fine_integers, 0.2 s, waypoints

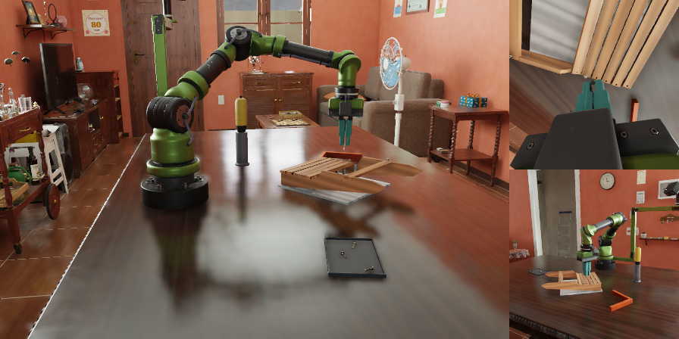R 484 117 109, -1 -5 -100, -93 36 0, 6. Camera 73 -1130 382, 11 96 -27, 99 -12 -2
48387,11708,10870,17522,-25611,484,620

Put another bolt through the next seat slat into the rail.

48273,12163,9819,17494,-25504,413,0
